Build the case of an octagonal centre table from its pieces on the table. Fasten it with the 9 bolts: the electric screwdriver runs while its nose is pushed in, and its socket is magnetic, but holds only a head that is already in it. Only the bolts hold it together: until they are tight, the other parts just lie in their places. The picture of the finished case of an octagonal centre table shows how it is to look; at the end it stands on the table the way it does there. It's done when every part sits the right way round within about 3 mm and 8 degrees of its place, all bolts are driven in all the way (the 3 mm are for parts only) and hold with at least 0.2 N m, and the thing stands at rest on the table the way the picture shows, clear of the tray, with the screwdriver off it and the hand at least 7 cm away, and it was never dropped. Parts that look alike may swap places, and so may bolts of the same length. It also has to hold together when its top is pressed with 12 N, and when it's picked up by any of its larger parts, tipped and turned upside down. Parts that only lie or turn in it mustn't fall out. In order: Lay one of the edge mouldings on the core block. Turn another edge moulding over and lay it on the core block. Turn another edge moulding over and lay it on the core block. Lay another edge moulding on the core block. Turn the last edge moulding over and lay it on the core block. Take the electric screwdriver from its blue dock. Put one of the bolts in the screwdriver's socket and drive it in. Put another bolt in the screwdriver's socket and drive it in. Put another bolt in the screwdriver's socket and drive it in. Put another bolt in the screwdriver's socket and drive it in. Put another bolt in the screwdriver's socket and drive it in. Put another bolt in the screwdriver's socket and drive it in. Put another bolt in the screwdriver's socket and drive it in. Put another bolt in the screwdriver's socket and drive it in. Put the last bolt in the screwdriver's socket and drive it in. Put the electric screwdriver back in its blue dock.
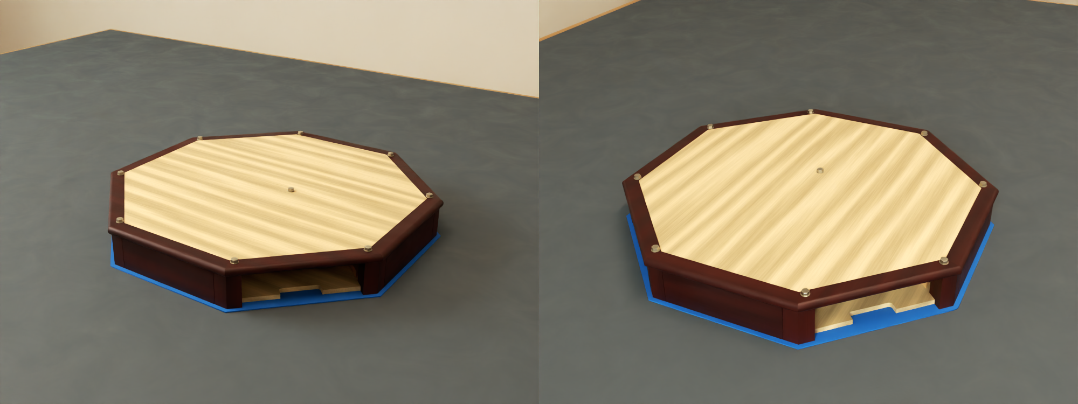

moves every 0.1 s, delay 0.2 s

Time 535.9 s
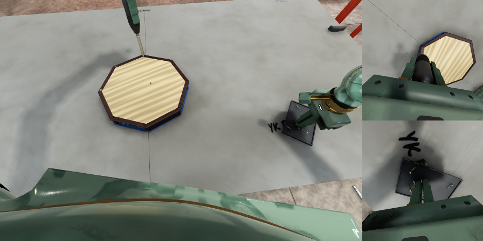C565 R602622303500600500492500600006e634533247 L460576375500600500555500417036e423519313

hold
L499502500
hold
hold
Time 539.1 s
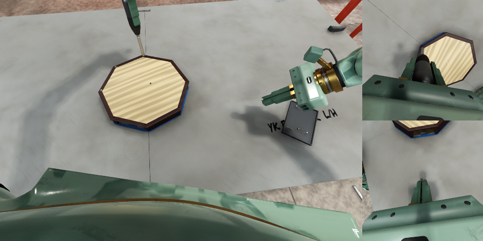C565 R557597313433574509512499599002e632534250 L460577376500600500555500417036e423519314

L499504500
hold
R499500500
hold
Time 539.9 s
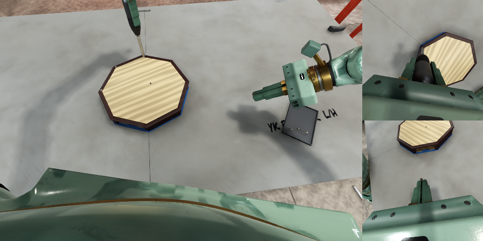C565 R553595314428568509513500599002e632535251 L461577375499600500555501417036e422520314

hold
L499504500
hold
hold
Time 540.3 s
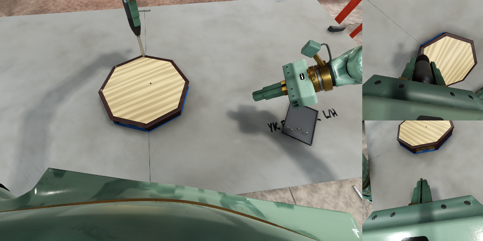C565 R553595314428568509513500599002e632535251 L461577375499600500555501417036e422520314

hold
hold
hold
hold
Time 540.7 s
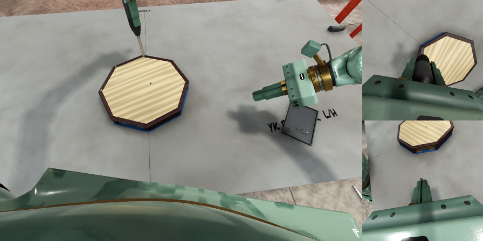C565 R553595314428568509513500599002e632535251 L461578376500600500555500417036e423520314

hold
hold
hold
hold
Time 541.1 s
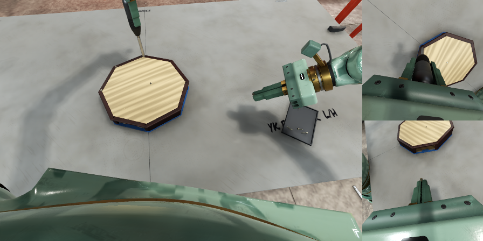C565 R553595314428568509513500599002e632535251 L461578376500600500555500417036e423520314

hold
hold
hold
hold
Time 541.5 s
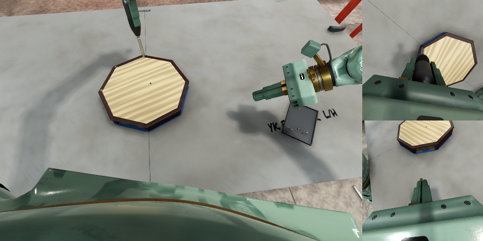C565 R553595314428568509513500599002e632535251 L461578376500600500555500417036e423520314

hold
hold
hold
hold
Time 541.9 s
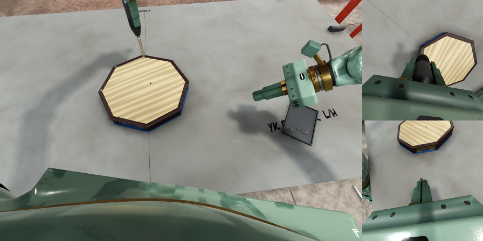C565 R553595314428568509513500599002e632535251 L461578376500600500555500417036e423520314

L499503499
hold
L499503500
hold
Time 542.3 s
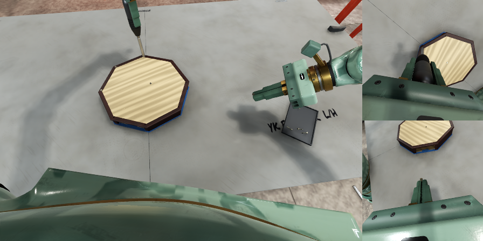C565 R553595314428568509513500599002e632535251 L461578375500600500555501417036e422520314

hold
hold
hold
hold
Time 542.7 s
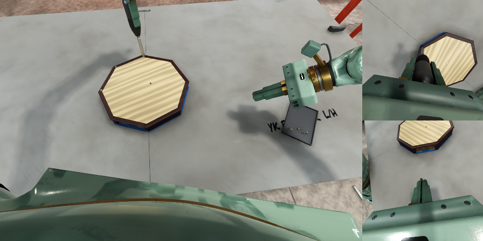C565 R553595314428568509513500599002e632535251 L460578376500600500555500417036e422520314

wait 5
L500501499
L500500500
L499498500
L499494499
L500489498
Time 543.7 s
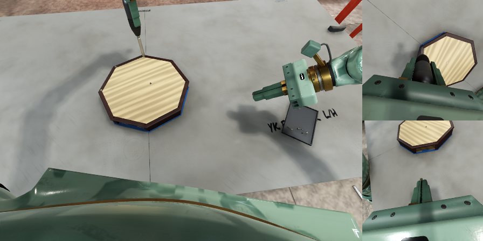C565 R553595314428568509513500599002e632535251 L461578376499600500555500417036e423520314

L503483496500500500500
L510481488500499497500
L517483481499498494500
L524486474499498492500
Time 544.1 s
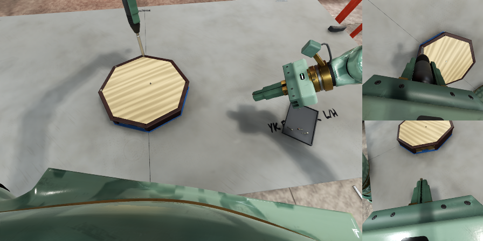C565 R553595313428568509513500599002e632535251 L462573374500600500555500417036e422517313

L528489470498497491500
L530490468498497491500
L530491468498497491500
L531491467498497490500
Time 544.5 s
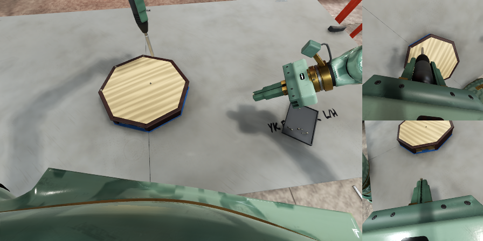C565 R553595313428568509513500599002e632535251 L472568363512599499558492419036e415516311

L533491466497497489500
L532492466497497489500
L531493467497497490500
L530494468497497490500
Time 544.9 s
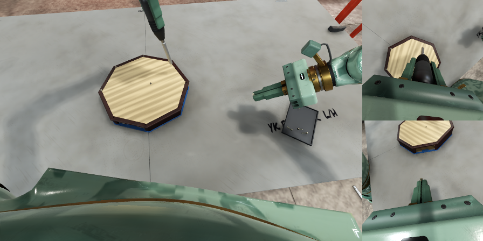C565 R553595313428568509513500599002e632535251 L486565350526597497560482422036e412519310

L531494468498498490500
R496501500 L531494468498498490500
R491503501 L531494468497497490500
R482506504e494499515 L531494468497497490500
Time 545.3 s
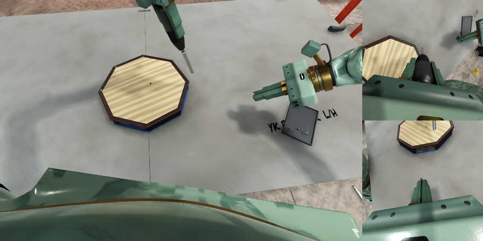C565 R553595314428568509513500599002e632535251 L499563336539592496559471425036e411523311

R477506506 L531495469497498491500e507508503
R480502505 L528496472497498492500
R486497502 L522496477498499493500
R492495500 L514498485499499495500
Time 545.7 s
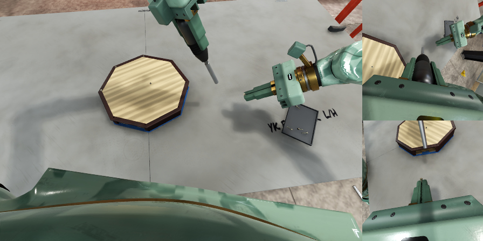C565 R545598316428569509513501599002e629535259 L512561324551586494558460429036e415527312

R496495500 L506498493
L502498497499500499500
hold
hold
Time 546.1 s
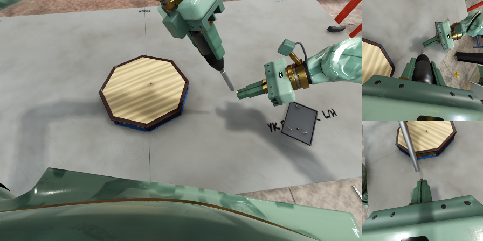C565 R542596316428569509513500599002e628534260 L517561319556583494557456430036e416529313

hold
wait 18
R498498499
R494496499500500501500
R492495498
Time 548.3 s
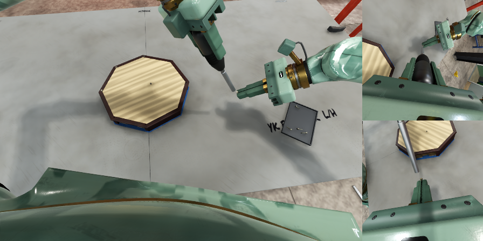C565 R542596316428568509513500599002e628534260 L518561319556582493556456430036e416529313

R493495497
R495495498501500500500
R497496499
R498498499
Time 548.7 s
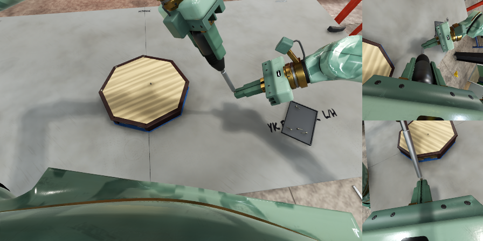C565 R539594316427568509513500599002e627534261 L518561319556582493556456430036e416529313

R499498499
R499498499
R498497500
R499497500
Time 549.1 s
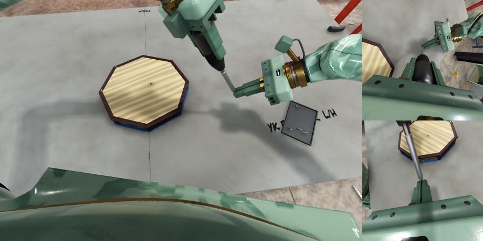C565 R538594315427568510513500599002e627533261 L518561319556583493557456430036e416529313

hold
R501497499 L500500499500500499500
hold
hold
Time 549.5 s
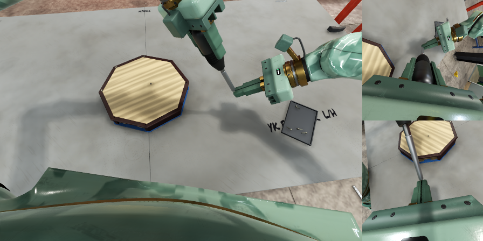C565 R538593316427568509513500599002e627533261 L517561319557582493556455430036e416529313

R499499500
R498499500
hold
hold
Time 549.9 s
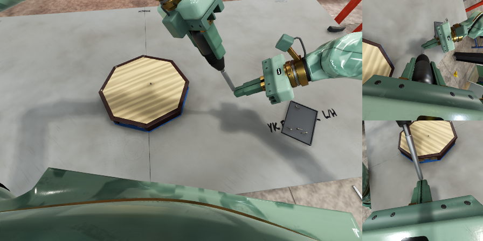C565 R538593316427568509513500599002e627533261 L517561319557582493556455430036e415529313

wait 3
L501499499501501500500
L501499499502503500500
L501499499505507499500
L500500499510514498500
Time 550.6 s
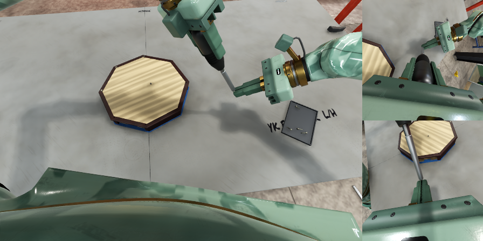C565 R538593316427568509513500599002e627533261 L517561319556582493556456429036e416529313

L500499499514521498500
L500499499517525497500
L501499499519527497500
L501500499519527497500
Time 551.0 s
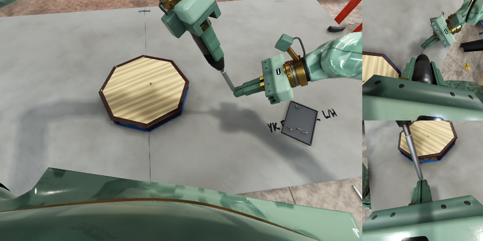C565 R538593316427568509513500599002e627533261 L517560319556582493532471410036e415528313

L501500499519527497500
L500500498520528497500
L500499498520528497500
L500498499519528497500
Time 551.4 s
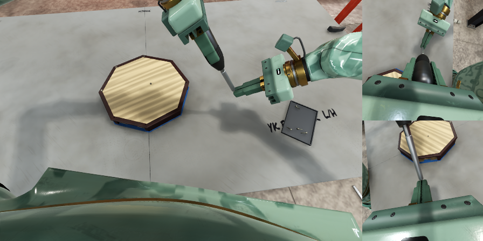C565 R538593316427568510513500599001e627533261 L518561318557582494491499400036e415527313

L500498499516524498500
L500499499508511499500
L500499499498497500500
L500499499492489501500
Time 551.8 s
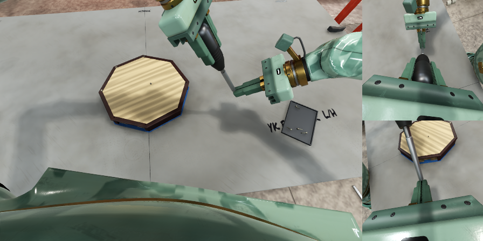C565 R538593316427568510513500599001e627533261 L518561318557582494462520410036e415526312

L500498499491488501500
L500498499495492500500
hold
hold
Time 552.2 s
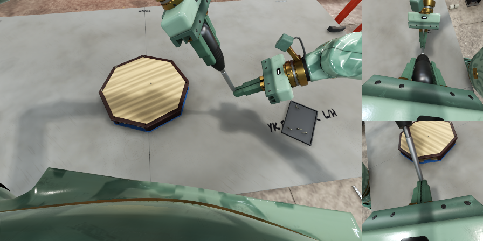C565 R538593316427568509513500599002e627533261 L518561318557582494475510404036e415527313

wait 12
R499499499500500500514
R499499499500500500509
hold
R500500500
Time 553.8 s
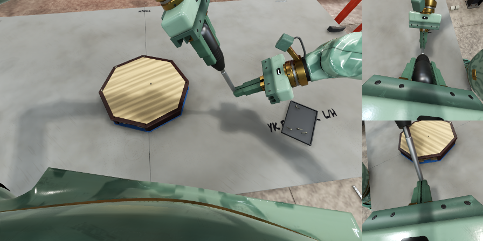C565 R538593316427568509513500599016e627533261 L518560318557582494475510404036e415527313

hold
R501499499
R502497499
R507493498
R514491497500500499504 L499499501
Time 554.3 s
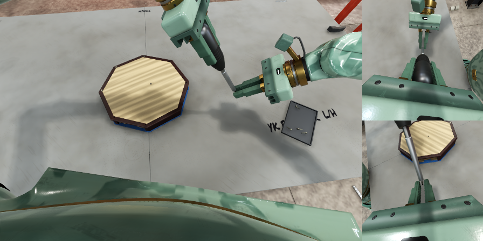C565 R538593316427568509513500599011e627533261 L518561318557582494475510404036e415527313

R523495494500500495500 L496499506500500502500
R531503492499500491500 L491499512500500505500
R538512490498499487497 L486499520501500507500
R543519488498499483500 L483500527502500509500
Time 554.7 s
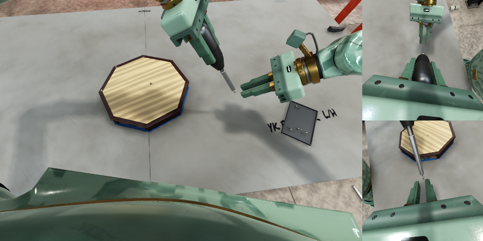C565 R546591314430571510513499599015e630531255 L516561320555583494475510404036e415526312

R546522487498499481500 L480501532502500511500
R549524486498499480500 L479500534502500512500
R551524485498499479500 L478500535502500512500
R551524485497499479500e504497488 L479501536502500512500
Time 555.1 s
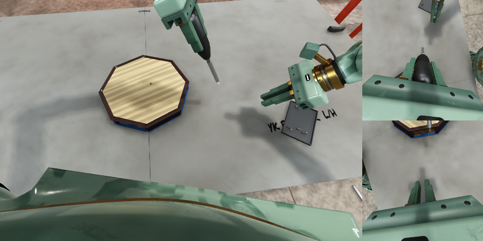C565 R564599309449586507512499599012e633530248 L509562332543590495473508404036e417520312

R549523485497499480500 L479502535502500512500
R547522486498499480500 L480503534502500512500
R545520487498499481500 L480503533502499512500
R541518487498499483500e502507493 L480504532502499511500
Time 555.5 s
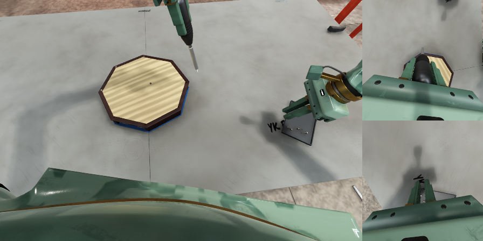C565 R583607304472596504510499599012e634529243 L501562345528596496472505404036e422516312

R532514490498499487500 L480506533502500511500
R522509494498499491500 L480508534502500512500
R511503497499500495500 L484507529502500510500
R504501498 L488508520502500507500
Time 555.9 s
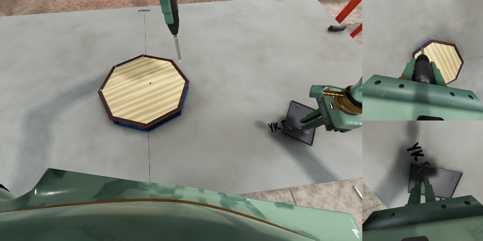C565 R601615298496600501509500600012e636531239 L491565361509600498472501404036e434512313

L493507510502500504500
L497505503
L500502500
hold
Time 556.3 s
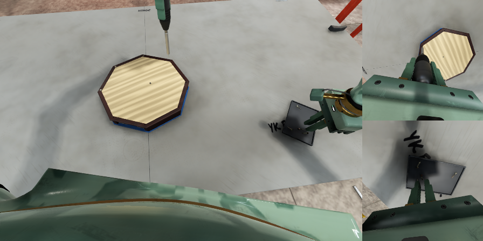C565 R603616298499600500509500600012e636531239 L487568368500600500472500404036e438514314

hold
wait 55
L500499499
L500502499
L501505499
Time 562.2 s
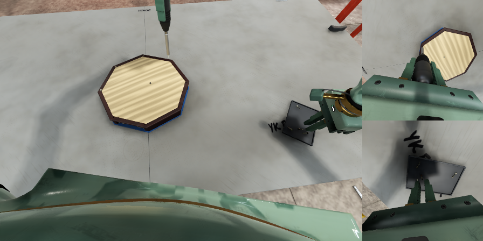C565 R603616298499600500509500600012e636531239 L487569369500600500472500404036e438514314

L501506499
L501505499
L501503499
hold
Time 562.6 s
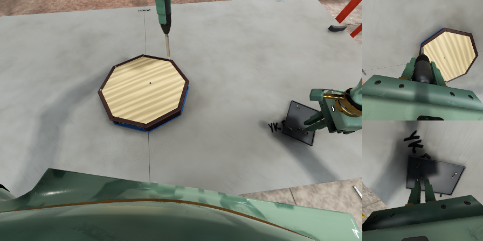C565 R603616298499600500509500600012e636531239 L487572368500600500472500404036e438515314

L500499499
hold
L499499499
hold
L500500499
hold
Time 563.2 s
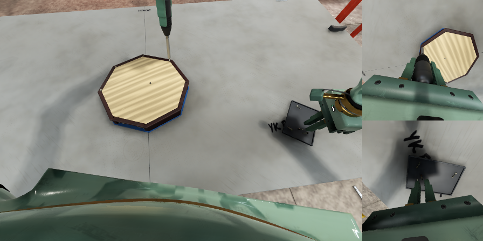C565 R603616298499600500509500600012e636531239 L487573368500600500472500404036e438516314

L500500499
L500500499
hold
hold
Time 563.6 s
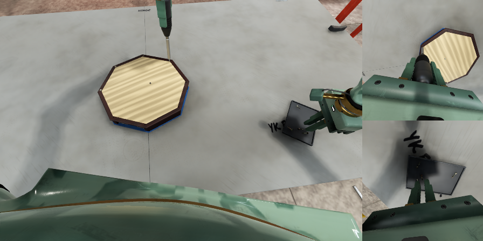C565 R603616298499600500509500600012e636531239 L487574368500600500472500404036e438516315

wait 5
R499499499
R494502500 L500499499
R489505500501499499500 L500500498
R488508500 L499501499
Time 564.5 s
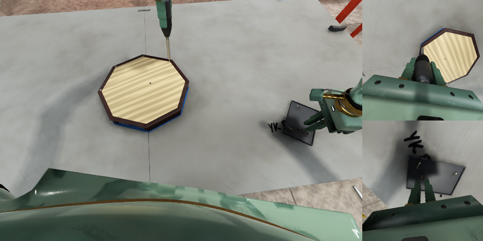C565 R602616298499600500509500600012e635531240 L487574368500600500472500404036e438516315

R491510499 L499501499
R495509499 L500501499
R498507499 L500501499
R500504499 L500501499
